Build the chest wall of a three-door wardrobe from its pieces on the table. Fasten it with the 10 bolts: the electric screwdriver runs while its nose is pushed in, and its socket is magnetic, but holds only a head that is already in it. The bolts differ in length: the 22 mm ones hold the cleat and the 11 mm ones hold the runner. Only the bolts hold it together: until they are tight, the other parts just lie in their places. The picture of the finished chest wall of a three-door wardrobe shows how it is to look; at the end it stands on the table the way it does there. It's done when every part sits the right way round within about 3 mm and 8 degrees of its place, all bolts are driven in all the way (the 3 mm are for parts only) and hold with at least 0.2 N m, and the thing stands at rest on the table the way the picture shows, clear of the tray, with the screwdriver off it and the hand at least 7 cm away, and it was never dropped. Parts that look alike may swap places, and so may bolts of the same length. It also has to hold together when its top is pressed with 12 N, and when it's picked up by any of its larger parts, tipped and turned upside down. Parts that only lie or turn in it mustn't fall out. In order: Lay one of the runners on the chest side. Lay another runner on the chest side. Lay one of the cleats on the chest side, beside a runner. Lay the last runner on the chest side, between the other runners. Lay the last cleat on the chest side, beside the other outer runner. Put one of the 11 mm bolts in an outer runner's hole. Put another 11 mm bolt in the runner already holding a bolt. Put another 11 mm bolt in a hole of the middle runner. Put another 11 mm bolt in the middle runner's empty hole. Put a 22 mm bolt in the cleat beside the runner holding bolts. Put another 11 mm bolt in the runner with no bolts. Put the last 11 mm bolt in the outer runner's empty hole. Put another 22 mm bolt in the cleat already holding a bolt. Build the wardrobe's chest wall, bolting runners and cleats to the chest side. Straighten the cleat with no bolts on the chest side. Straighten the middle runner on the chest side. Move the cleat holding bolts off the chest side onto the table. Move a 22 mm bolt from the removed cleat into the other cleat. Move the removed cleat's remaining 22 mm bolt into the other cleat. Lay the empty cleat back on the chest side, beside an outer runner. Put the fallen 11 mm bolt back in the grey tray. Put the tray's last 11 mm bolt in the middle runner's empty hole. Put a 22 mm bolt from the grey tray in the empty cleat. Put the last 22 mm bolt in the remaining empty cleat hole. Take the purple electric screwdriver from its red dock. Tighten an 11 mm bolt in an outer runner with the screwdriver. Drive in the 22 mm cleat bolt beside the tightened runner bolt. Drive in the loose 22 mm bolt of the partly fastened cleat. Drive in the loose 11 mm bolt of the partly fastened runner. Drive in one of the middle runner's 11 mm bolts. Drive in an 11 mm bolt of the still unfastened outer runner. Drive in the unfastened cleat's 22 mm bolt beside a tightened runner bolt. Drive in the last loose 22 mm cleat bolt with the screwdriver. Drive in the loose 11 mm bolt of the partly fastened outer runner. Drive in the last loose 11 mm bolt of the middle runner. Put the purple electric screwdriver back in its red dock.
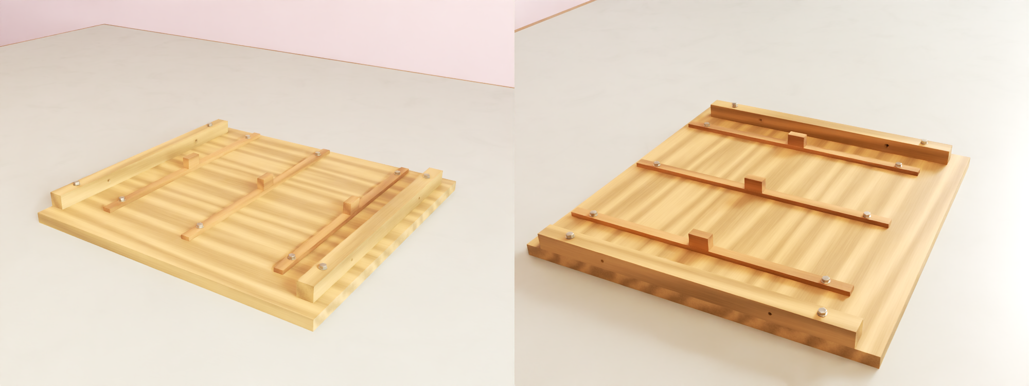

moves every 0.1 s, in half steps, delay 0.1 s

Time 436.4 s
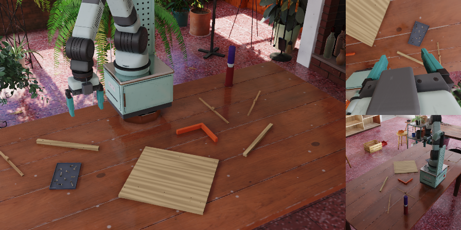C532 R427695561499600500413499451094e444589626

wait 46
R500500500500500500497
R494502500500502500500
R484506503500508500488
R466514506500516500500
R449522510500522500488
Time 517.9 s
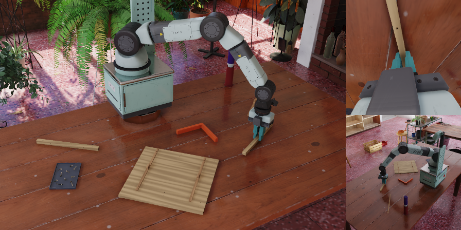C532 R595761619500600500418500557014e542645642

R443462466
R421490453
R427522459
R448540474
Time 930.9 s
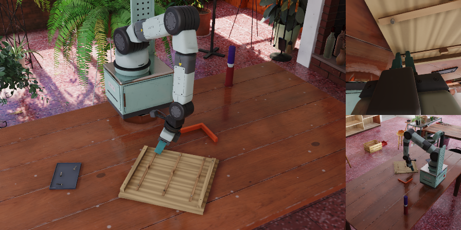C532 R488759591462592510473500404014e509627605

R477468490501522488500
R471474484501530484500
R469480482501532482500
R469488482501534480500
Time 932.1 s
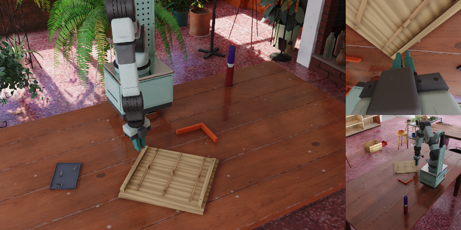C532 R470749581510599514423516439012e457613596

R469494484489532483500
R467494482489532483500
R467496480489534485500
R467496482487534487500
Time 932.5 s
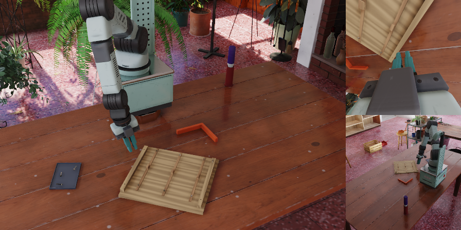C532 R463748578524597502412523457012e436614599

R465498480485534489503
R463498483485536491500
R463498483487536493496
R463498483488536495500
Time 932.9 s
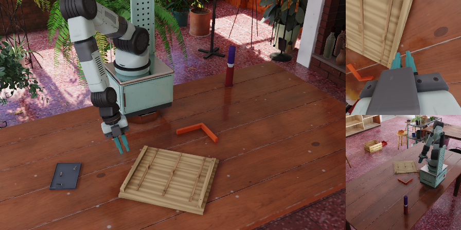C532 R455747574530594485406526479015e420616604

R465500482488536497500
R465500480488536499500
R462500479488536501500
R462502479490538503500
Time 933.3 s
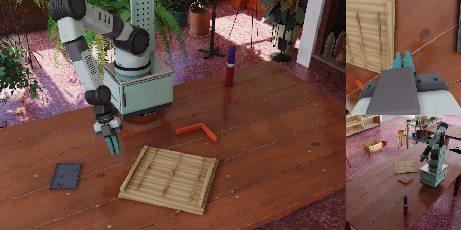C532 R448747570526592470404527501010e409618610

R463502481490538505500
R463502481492538505500
R463500483492538505500
R463500481494538506500
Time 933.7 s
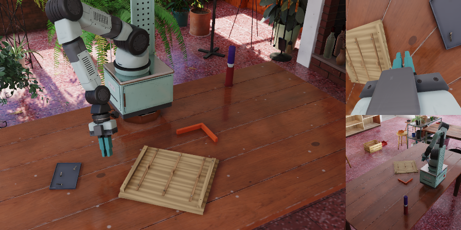C532 R440748566514590459407526526010e405620611

R463502481494538506500
R462502479496538506500
R464504478498538506500
R464504478499538508500
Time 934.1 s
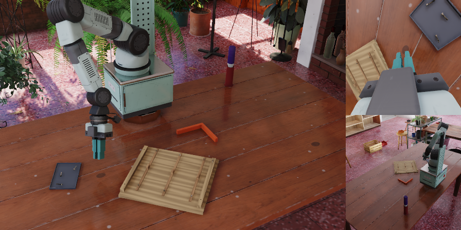C532 R432748561498589454416523550010e407621609

R467506482499538508500
R467506484501538508500
R467506482503538508500
R467504480503538508500e532504476
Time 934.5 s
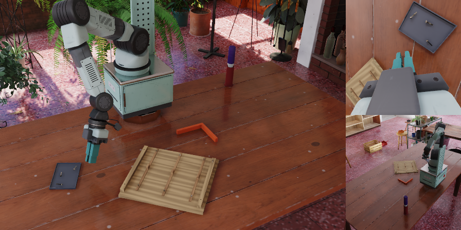C532 R425749558480588457432519571010e413622604

R465504482502538506500
R463506485504538506500
R465506482506538506500
R467506480506538506500
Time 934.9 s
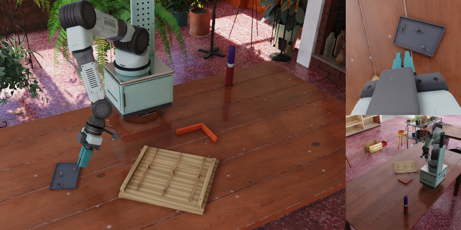C532 R417750554466588467454515587010e419623599

R467504482506538504500e519516481
R467506482506538504500
R465506480506538504500
R469506480506538504500
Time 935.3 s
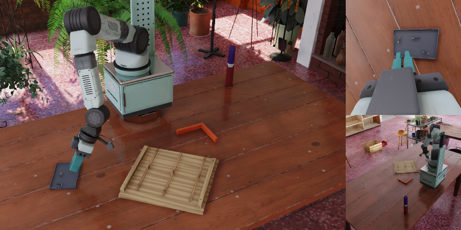C532 R410751550456588482479510597010e424626595

R467506480508538501500
R469506482508538499500
R467506484508536499500
R471508484506534500500
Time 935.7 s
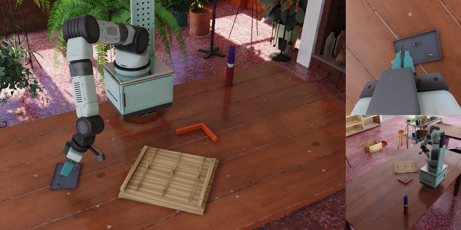C532 R403752546453588499507504600010e422632592

R475506486506528500500
R483504491504518500500
R490502497502510500500
R498500498
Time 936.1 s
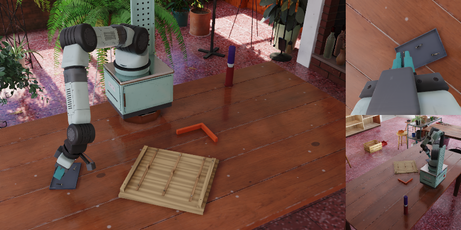C532 R399754544454588511524500597010e420640590

hold
hold
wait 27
R498500500500500504500
R498502500503500508500
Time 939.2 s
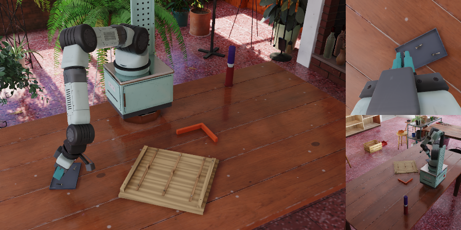C532 R398754543454588511525500597010e420640590

R502504500505500516500
R504508500506500524500
R504510500508498530500
R502512500508498533500
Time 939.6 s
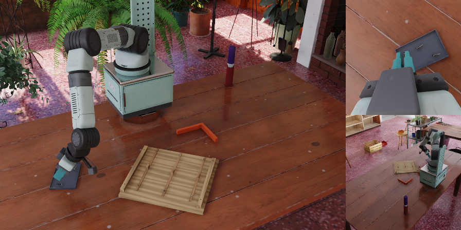C532 R399754543445583514525500597010e425643587

R502512500508498533500
R502514502508498532500
R498512502506500524500
R496510502503500516500
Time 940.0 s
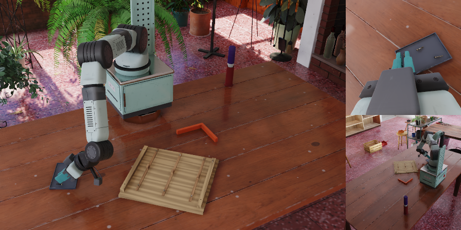C532 R399757543428567518524500597010e436652581

R496506502
R498504500
hold
hold
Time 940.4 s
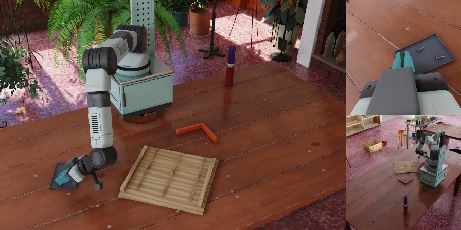C532 R398759544423561518524500597010e439656579

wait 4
R500502500
hold
R500504500
hold
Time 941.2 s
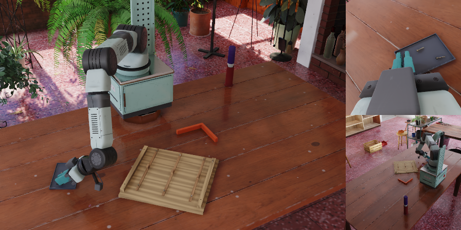C532 R398759544423562518524500597010e439656579

R500504500
hold
R500502502
R500502500
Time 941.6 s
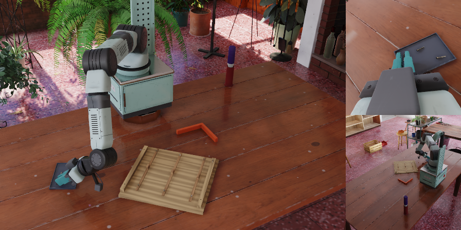C532 R398760544423562518524500597010e439657579

R500504500
hold
R500504500
hold
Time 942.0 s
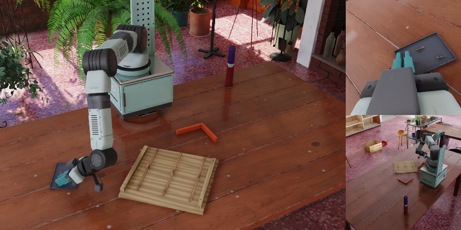C532 R398760544423562518524500597010e439657579

R500504500
hold
R500504500
hold
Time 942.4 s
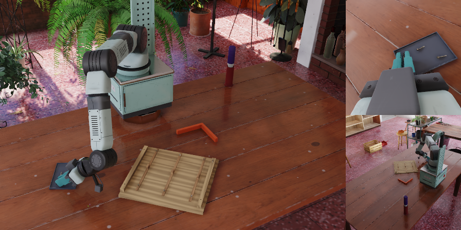C532 R398761544423562518524500597010e439658579

hold
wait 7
R500502500
R500504500
hold
